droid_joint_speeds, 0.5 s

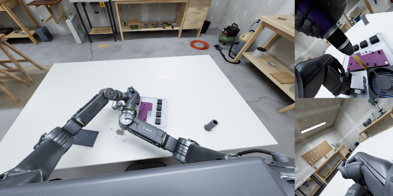R joints 19 -2 -58 87 -70 -73 165, 539 59 985, 91 41 -9, 42 -91 5, 0, tips 30 55 85, 17 32 56, 5 30 59, -8 24 57, -17 24 56. L joints 36 26 -49 76 77 -51 -50, 539 54 837, 6 -17 -98, -33 93 -18, 2, tips 15 -28 91, 15 -51 91, 5 -36 62, -9 -34 55, -18 -33 50. Torso joints 793. Base. Head -6 54. Camera 126 -6 1454, 58 -6 -81, -10 -99 0

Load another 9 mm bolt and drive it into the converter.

[0.00, 0.00, 0.00, -0.01, 0.00, 0.00, 0.01, 1.00, 0.000, 0.000, 0.000, 0.000, 0.000, 0.000, -0.002, 0.002, 0.002, 0.000, -0.002, 0.000, 0.000, 0.000, 0.000, 0.00, 0.00, 0.00, 0.00, 0.00, 0.00, 0.00, 0.97, 0.000, 0.000, 0.000, 0.000, 0.000, 0.000, 0.000, 0.000, 0.000, 0.000, 0.000, 0.000, 0.000, 0.000, 0.000, 0.000, 0.000, 0.000, 0.000, 0.00, 0.00]
